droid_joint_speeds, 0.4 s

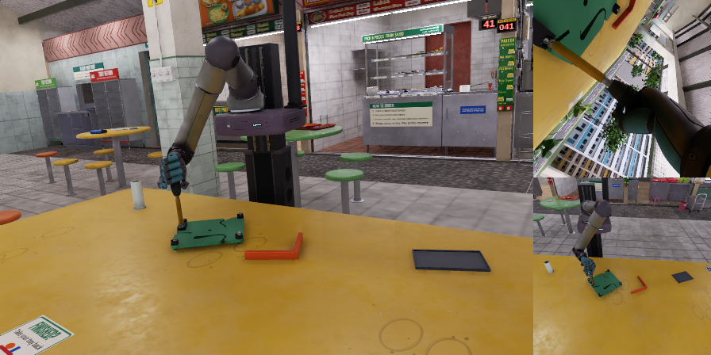R joints -18 75 -35 115 -17 -100 -59, 591 -29 183, 97 -23 -10, 23 97 -6, 0, tips 35 64 102, 20 39 66, 5 39 66, -10 35 61, -23 35 56. Torso joints 771. Base. Camera 1481 742 421, -88 -42 -22, -41 91 -8

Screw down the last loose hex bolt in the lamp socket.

[0.02, 0.02, 0.00, -0.02, 0.00, 0.00, 0.00, 1.00, 0.000, 0.000, 0.000, 0.000, 0.000, 0.000, 0.000, 0.000, 0.000, 0.000, 0.000, 0.000, 0.000, 0.000, 0.000, 0.000, 0.000, 0.000, 0.000]
